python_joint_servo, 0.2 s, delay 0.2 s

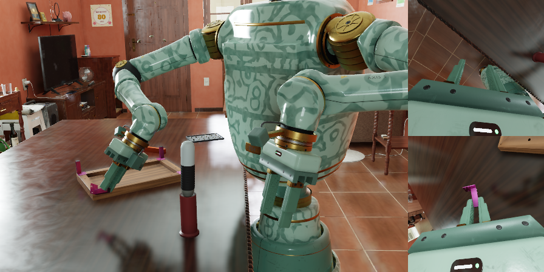R joints 76 40 -102 115 54 -96 10, 498 -186 82, 58 -14 -80, -79 -34 -51, 12. L joints 57 79 -62 129 93 -87 62, 403 329 162, 25 -7 -97, -26 -97 0, 50. Torso joints 320. Base. Camera 893 802 483, -57 -78 -26, -81 59 -3
right.servo_j([1.318, 0.703, -1.773, 2.012, 0.939, -1.675, 0.181])
right.gripper.move(0.012)
left.servo_j([0.996, 1.370, -1.082, 2.259, 1.627, -1.522, 1.076])
left.gripper.move(0.050)
torso.move(0.320)
base.move(0.000, 0.000, 0.000)

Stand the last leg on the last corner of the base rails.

right.servo_j([1.250, 0.847, -1.693, 2.098, 0.821, -1.573, 0.535])
right.gripper.move(0.000)
left.servo_j([1.000, 1.373, -1.079, 2.263, 1.633, -1.527, 1.079])
torso.move(0.318)
